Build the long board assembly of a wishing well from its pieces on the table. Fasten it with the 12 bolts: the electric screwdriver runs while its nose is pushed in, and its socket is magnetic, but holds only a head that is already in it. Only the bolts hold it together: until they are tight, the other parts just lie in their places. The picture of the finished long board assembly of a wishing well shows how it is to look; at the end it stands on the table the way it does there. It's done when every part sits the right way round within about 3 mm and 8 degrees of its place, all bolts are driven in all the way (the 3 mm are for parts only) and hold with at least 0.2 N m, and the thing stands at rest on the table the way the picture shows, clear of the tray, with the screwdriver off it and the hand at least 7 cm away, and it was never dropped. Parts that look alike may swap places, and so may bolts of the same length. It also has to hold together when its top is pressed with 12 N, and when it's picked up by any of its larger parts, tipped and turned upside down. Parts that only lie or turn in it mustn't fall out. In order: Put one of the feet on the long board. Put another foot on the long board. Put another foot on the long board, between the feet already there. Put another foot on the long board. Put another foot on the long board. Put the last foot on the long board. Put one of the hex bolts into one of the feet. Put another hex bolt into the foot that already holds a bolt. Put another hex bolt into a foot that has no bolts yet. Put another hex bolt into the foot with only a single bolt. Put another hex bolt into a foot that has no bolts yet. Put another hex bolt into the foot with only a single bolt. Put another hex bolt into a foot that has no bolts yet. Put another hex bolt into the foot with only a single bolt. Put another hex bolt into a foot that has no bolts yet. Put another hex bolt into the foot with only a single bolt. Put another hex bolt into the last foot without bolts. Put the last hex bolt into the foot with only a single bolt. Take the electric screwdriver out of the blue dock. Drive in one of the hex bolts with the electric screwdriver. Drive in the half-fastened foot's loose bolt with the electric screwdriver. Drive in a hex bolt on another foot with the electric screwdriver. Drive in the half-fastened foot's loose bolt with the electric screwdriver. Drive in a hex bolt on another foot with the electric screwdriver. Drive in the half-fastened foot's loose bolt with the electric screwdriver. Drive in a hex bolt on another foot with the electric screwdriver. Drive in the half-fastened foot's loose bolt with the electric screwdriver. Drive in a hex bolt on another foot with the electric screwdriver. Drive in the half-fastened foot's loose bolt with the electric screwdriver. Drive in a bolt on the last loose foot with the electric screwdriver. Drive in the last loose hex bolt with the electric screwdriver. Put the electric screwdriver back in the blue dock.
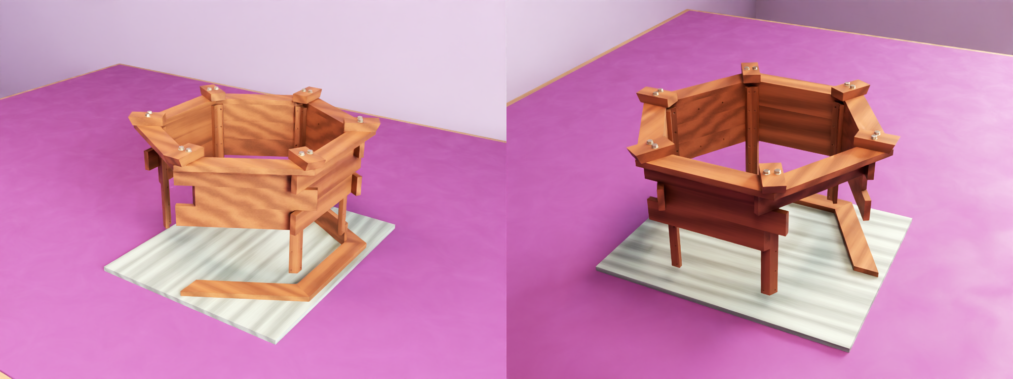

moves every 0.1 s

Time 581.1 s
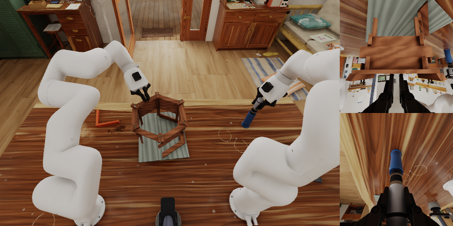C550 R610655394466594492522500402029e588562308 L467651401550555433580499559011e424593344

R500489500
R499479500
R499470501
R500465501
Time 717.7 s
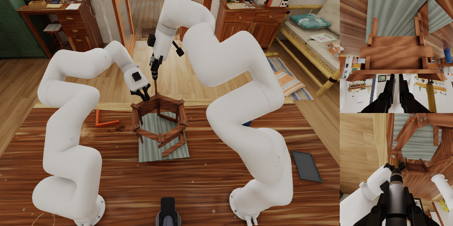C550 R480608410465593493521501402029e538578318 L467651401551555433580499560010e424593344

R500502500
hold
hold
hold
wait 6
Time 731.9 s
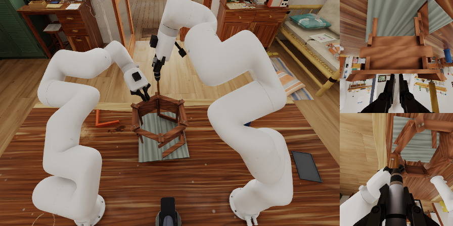C550 R482610410466594492522500402029e539577318 L467651401551555433580499560010e424593344

hold
R501508502
hold
R497509499
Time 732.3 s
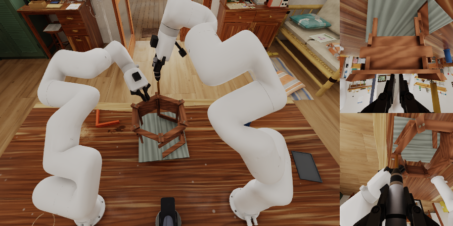C550 R482610410466594493522500402029e539577318 L467651401551555433580499560010e424593344

hold
hold
hold
hold
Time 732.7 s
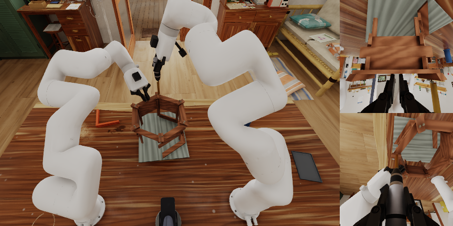C550 R482610410466594493521501402029e539577317 L467651401551555433580499560010e424593344

hold
hold
hold
R498508499
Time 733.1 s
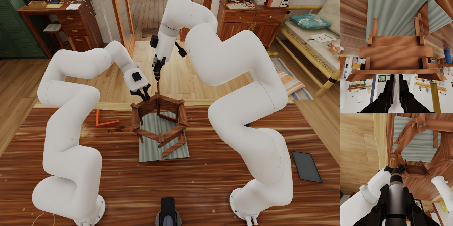C550 R483610410466594493522500402029e539577318 L467651401551555433580499560010e424593344

R497507501
hold
hold
R499508499
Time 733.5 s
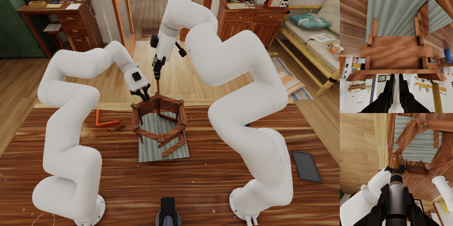C550 R483610411466594494521502402029e539577317 L467651401551555433580499560010e424593344

hold
hold
hold
hold
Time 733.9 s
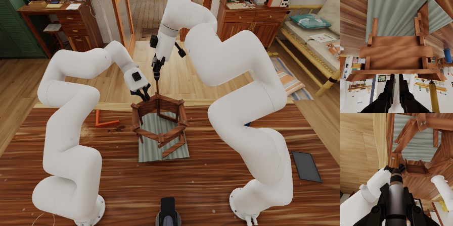C550 R482610410464593494522502402029e539577317 L467651401551555433580499560010e424593344

hold
R497507499
hold
hold
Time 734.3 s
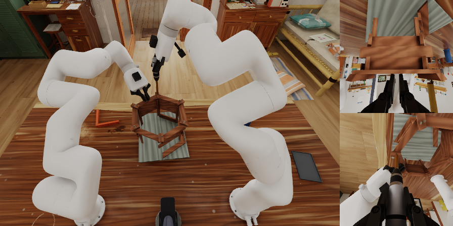C550 R482610410464593493522501402029e539577317 L467651401551555433580499560010e424593344

R501506500
hold
hold
hold
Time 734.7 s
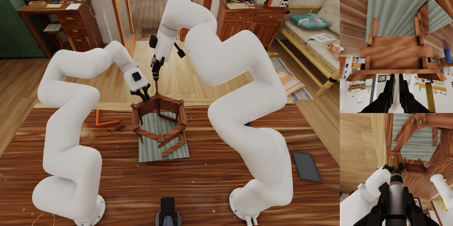C550 R481610410464593493522501402029e539577317 L467651401551555433580499560010e424593344

R502507501
hold
hold
hold
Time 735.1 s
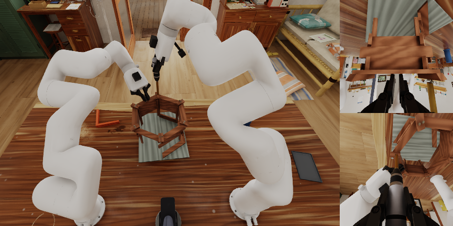C550 R482610410465593492522500402029e539577318 L467651401551555433580499560010e424593344

R501505502501499499500
R500503500500496499500
R500499500500495499500
R500497501500495499500
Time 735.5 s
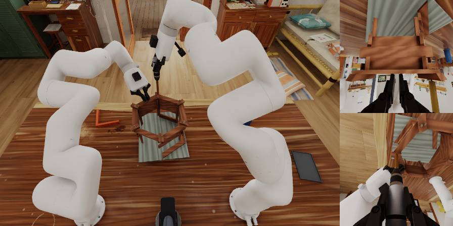C550 R482609410465593492526501403029e539577319 L467651401551555433580499560010e424593344

R500494501500496499500
R501489501
R502483501
R501482501
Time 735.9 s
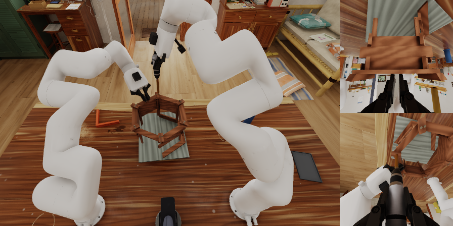C550 R482606411466594491529501404029e540579322 L467651401551555433580499560010e424593344

R499487499
R499490499
R500493500500502501500
R500496500500505501500
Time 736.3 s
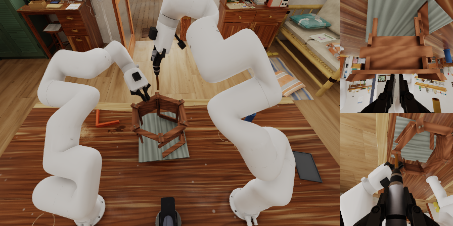C550 R482602410466594491528501404029e541580325 L467651401551554433580499560010e424593344

R499497499500506500500
R500498500500505500500
R501500500500503500500
hold
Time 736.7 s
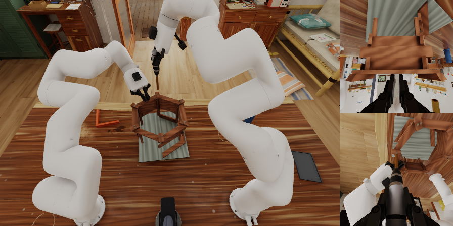C550 R482601410465594493522501402029e541578322 L467651401551554433580499560010e424593344

hold
hold
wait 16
R500500500
R500503500
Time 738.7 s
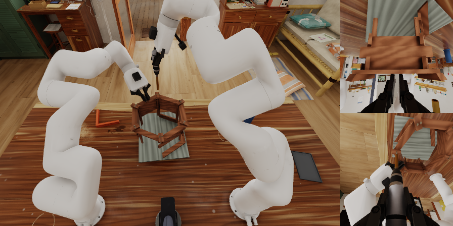C550 R482602410465594493522501402029e540578322 L467651401551554433580499560010e424593344

R500507500
R500512500
R500514500
R499512500
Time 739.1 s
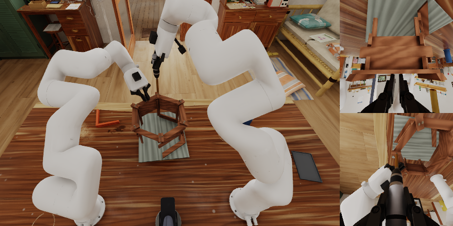C550 R482607410465593493522501402029e539578319 L467651401551554433580499560010e424593344

R500508500
R501505500
R501504500
R500501500
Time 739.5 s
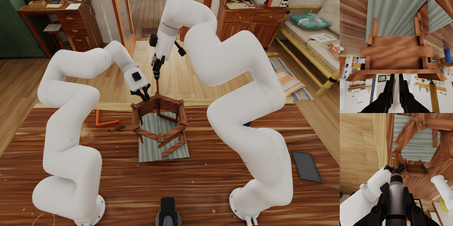C550 R482609410465594493522501402029e539577318 L467651401551554433580499560010e424593344

R500501500
hold
hold
hold
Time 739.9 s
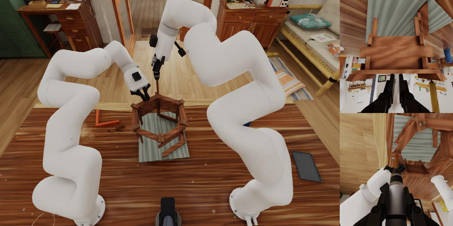C550 R482609410465594493522501402029e539577318 L467651401551554433580499560010e424593344

hold
hold
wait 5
R500501500
R500502500
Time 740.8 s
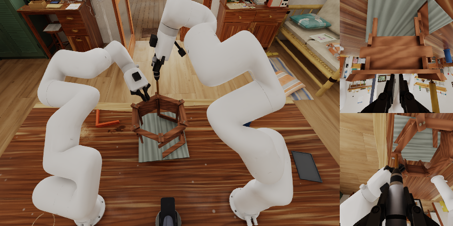C550 R482609410465594493522501402029e539577318 L467651401551554433580499560010e424593344

R500503500
R500503500
R500504500
R500506500
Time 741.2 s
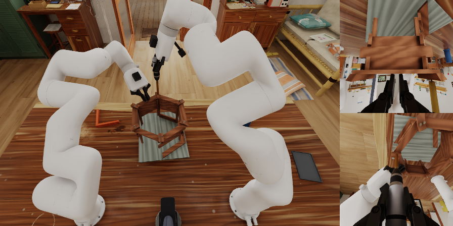C550 R482610410465593493522501402029e539577317 L467651401551555433580499560010e424593344

hold
R500506500
R500506500
hold
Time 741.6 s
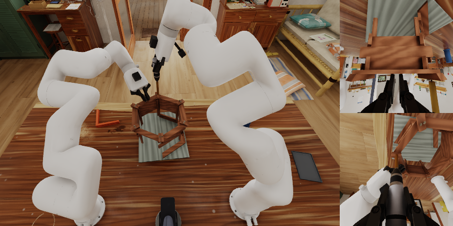C550 R482610410465593493522501402029e539577317 L467651401551555433580499560010e424593344

hold
R500506501
hold
R500507500
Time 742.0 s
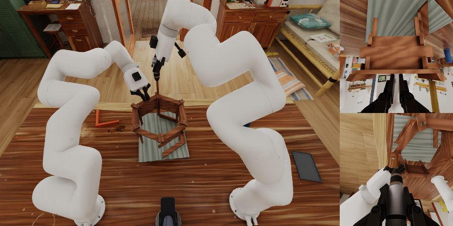C550 R482610410465593493522501402029e539577317 L467651401551555433580499560010e424593344

hold
hold
hold
R499506500
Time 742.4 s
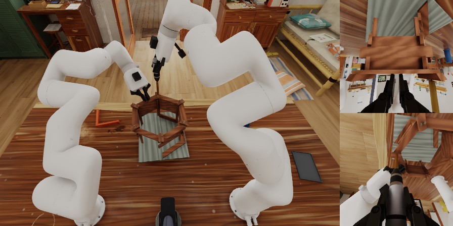C550 R482611410465593494522501402029e538577317 L467651401551555433580499560010e424593344

hold
hold
hold
R500506500
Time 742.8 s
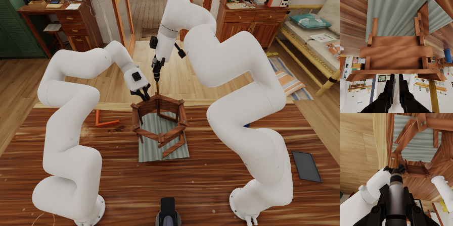C550 R482611410465593494522501402029e538577317 L467651401551555433580499560010e424593344

hold
hold
hold
hold
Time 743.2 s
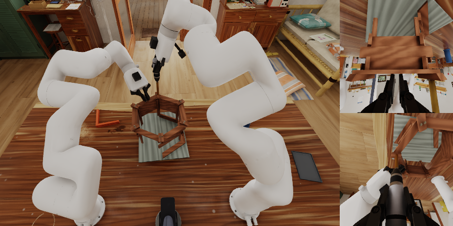C550 R482611410465593494522501402029e538577316 L467651401551555433580499560010e424593344

hold
hold
R500506500
hold
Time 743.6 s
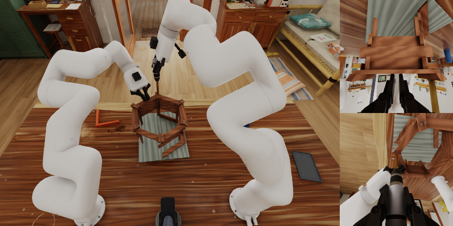C550 R482611410465593494522501402029e538577316 L467651401551555433580499560010e424593344

hold
hold
hold
R500506500
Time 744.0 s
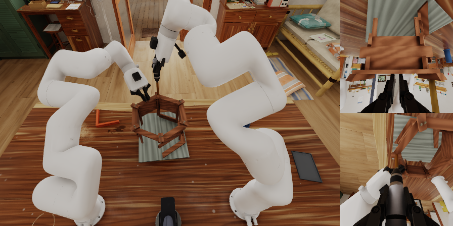C550 R482611410465593494522501402029e538577316 L467651401551555433580499560010e424593344

hold
hold
hold
R500506500
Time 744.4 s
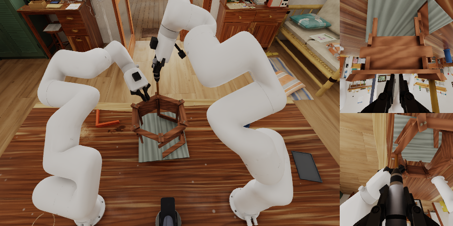C550 R482611410465593494522501402029e538577316 L467651401551555433580499560010e424593344

hold
hold
hold
R500506500
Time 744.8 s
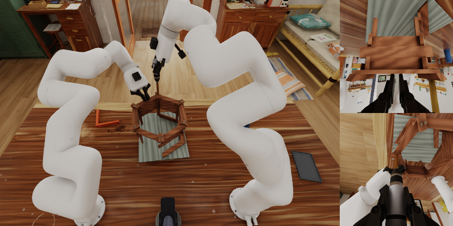C550 R482611410465593494522501402029e538577316 L467651401551555433580499560010e424593344

hold
R500507501
hold
hold
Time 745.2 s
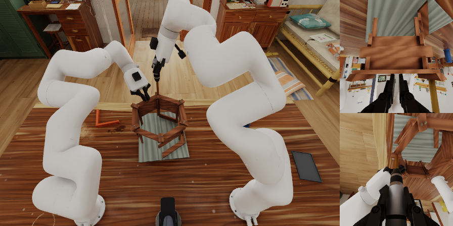C550 R482612410465593493522501402029e538577316 L467651401551555433580499560010e424593344

hold
R499507500
hold
hold
R500506500
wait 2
